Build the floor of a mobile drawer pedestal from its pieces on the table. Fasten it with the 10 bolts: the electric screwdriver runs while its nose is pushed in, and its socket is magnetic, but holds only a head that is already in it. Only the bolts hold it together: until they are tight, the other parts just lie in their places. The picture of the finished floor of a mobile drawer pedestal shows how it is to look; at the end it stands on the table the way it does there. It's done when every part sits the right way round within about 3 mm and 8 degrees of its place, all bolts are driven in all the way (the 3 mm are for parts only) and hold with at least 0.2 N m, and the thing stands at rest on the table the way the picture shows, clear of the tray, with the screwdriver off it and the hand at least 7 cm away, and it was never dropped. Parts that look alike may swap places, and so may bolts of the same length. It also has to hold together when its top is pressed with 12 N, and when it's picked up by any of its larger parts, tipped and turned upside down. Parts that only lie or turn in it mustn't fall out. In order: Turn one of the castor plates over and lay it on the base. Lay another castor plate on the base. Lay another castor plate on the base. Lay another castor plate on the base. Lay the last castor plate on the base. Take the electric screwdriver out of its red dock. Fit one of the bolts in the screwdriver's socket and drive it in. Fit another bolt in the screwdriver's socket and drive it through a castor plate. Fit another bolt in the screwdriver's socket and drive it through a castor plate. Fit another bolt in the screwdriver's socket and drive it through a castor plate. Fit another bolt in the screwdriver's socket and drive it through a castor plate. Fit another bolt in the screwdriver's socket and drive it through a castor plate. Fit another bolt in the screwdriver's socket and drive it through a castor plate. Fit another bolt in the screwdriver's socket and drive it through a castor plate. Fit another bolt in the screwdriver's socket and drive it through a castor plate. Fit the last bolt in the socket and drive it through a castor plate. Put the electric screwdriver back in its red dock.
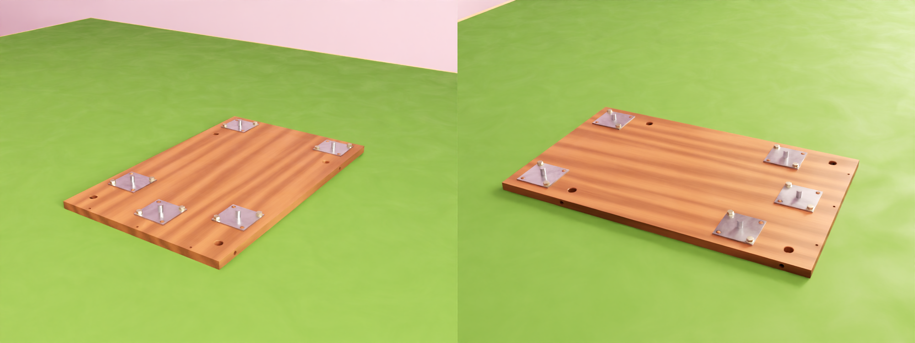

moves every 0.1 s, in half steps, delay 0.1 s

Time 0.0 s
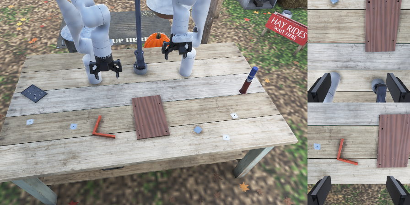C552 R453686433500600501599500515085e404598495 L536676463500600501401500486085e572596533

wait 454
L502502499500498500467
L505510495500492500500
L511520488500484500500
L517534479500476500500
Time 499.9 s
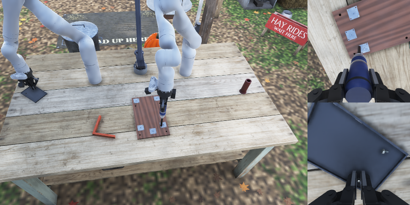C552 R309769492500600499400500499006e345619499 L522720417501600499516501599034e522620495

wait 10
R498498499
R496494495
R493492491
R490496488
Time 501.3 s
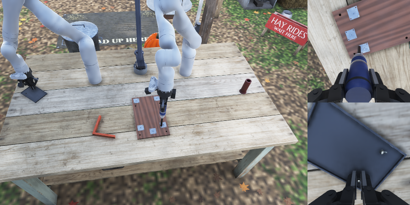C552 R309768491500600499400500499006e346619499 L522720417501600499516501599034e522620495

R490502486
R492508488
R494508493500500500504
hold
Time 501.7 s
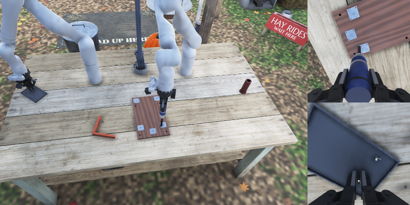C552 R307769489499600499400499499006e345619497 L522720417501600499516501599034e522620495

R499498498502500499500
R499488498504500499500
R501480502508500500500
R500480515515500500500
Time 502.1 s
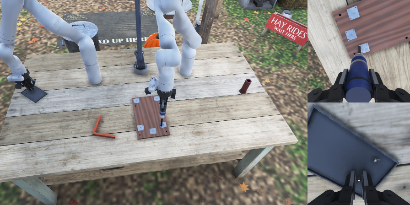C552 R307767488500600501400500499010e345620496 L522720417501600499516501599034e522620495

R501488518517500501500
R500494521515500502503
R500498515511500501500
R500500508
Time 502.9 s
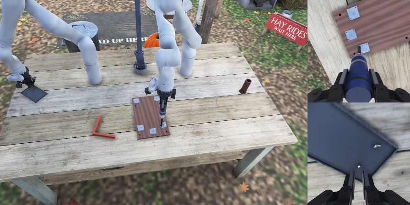C552 R307765493499599513400499499006e349619488 L522720417501600499516501599034e522620495

hold
hold
hold
hold
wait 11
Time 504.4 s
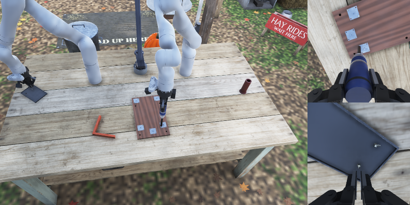C552 R307765493499599513400499499006e349619488 L522720417501600499516501599034e522620495

hold
hold
hold
hold
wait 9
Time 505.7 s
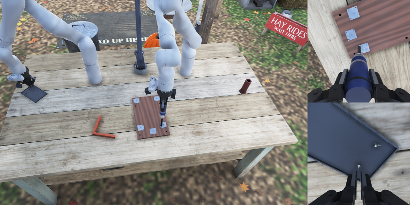C552 R307765493499599513400499499006e349619488 L522720417501600499516501599034e522620495

hold
hold
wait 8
R500502500
R500504500500498500500 L501502502
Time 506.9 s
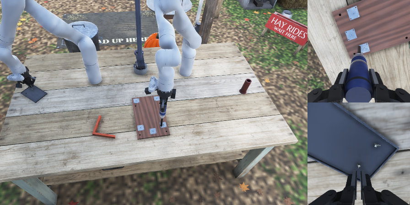C552 R307765493499599513400499499006e349619488 L522720417501600499516501599034e522620495

R501508502 L501504504
R499510502500498500500 L501506504
R499510502500498500500 L499504502
R498508501500496500500 L501504502
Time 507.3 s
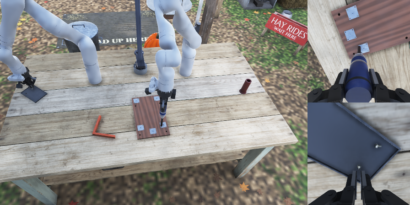C552 R307766493499599513400499498006e348620488 L523721418501600499516501599034e522620495

R498508501 L501504502
R498508501
R500506500 L500500500
R500504500 L500500500
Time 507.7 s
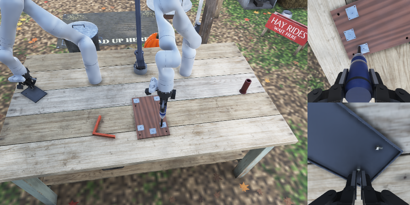C552 R306768493499599513400500496006e347621488 L523722418501600499516501599034e522620495

R500504500
R500504500 L500500500
L500500500
L498502501
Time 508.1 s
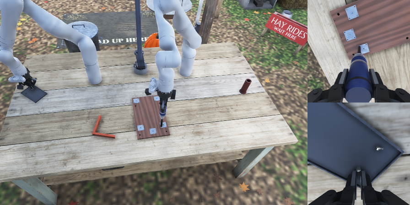C552 R306769493499599513400499496006e347621488 L523723418501600498516501599034e522620495

hold
L499502498
L501504498
L502506499
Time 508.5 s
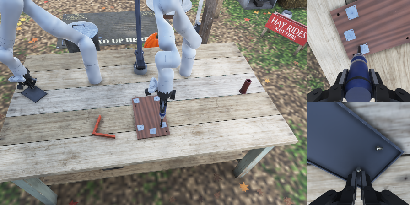C552 R306769493499599513400499496006e347621488 L522723418502600499516501599034e521621495

hold
L498498501
hold
hold
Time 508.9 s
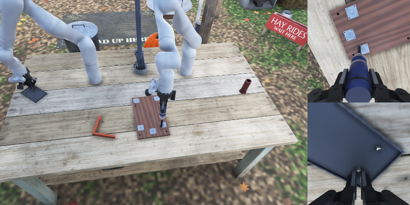C552 R306769493499599513400499496006e347621488 L523724418502600498516501599034e521621495

hold
hold
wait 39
R500504500500500500495
hold
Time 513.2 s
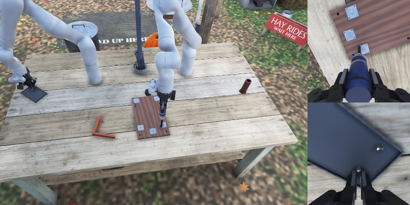C552 R306769493499599513400499496006e347621488 L523724418502600498516501599034e521621495

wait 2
R500504500
R500496500
R500484500
R505466495501496498500
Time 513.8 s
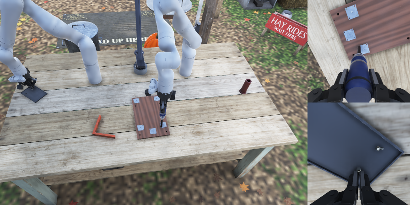C552 R307768493499599513400500496002e347621488 L523724418502600498516501599034e521621495

R515452487501492496500
R535454471503490495500
R556462457503488495500
R573472444504484493500
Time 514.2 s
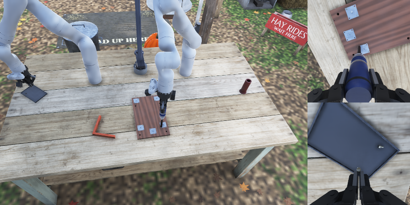C552 R309761491500599513400501492002e354616489 L523724418502600498516501599034e521621495

R580478440504482491500
R583484435504480491500
R583488433504480491500
R583488433503478489500 L500498500501500502500
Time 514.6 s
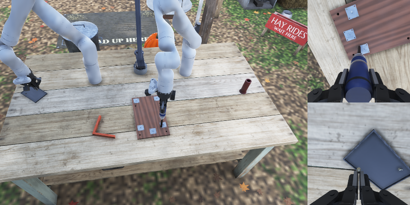C552 R327755477504599516403507478002e364611484 L522724418502600498516501599034e521621495

R583486433502476487500
R581486435502474485500
R584488436502474485500
R589490441501472483500
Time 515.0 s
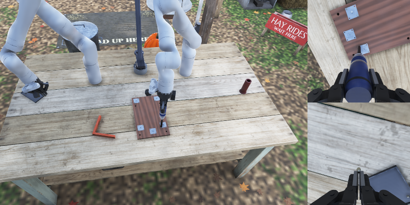C552 R344752463509598519409516462002e371610479 L523724418501600499516501599034e521621494

R595492446501470483500
R596492452499470484500
R598490455499470484500
R597490462499470482500
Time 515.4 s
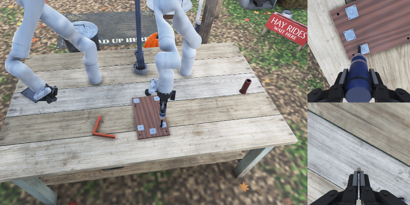C552 R364750451516596523422526443002e376611474 L523724418502600499516501599034e521621494

R598494466498468480500
R601498467498468478500 L500502500
R601498469498468480500 L500506500
R602500473498468478500 L500508500
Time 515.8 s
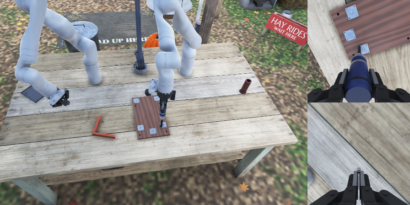C552 R386748443523594526442535426002e378612470 L523724418502600498516501599034e521621494

R604504477496468478500 L501510502
R603506483496470478500 L501510502
R605504489493470477500 L500510500
R604504493493468477500
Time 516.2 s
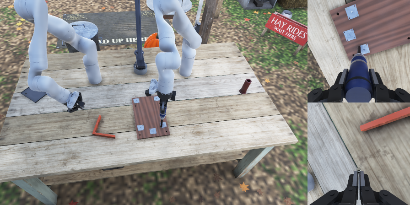C552 R408749437530590531467540415002e380616462 L523724418501600499516501599034e521621494

R605508495493470477500 L498510501
R601510498493470477500
R600510500493472477500e512526461 L499510502
R601510502491472477500
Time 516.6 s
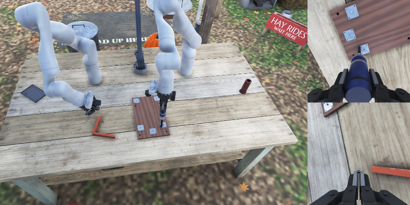C552 R431750436537586535495539408002e382621455 L523725418502600499516501599034e521621494

R601512502491474477500
R601512504491474477500 L498510501
R602512502490476478500
R602514502490478478500 L499510502
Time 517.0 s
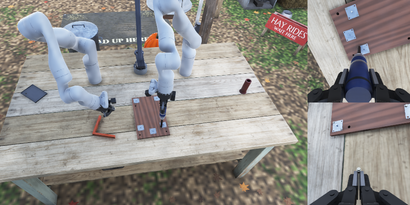C552 R453753437543581538520533408002e385627445 L523725418502600499516501599034e521621494

R601514502490478478500
R601514504492478479500
R602514502491480482500
R601516502491484482500
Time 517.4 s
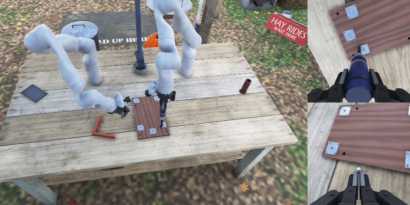C552 R472755437548578540538523410002e391637435 L523725418502600499516501599034e521621494

R599514503491484482500 L500510500
R586514502491486484500
R572516504492486486500
R554522501494490487500e529536477 L498510501
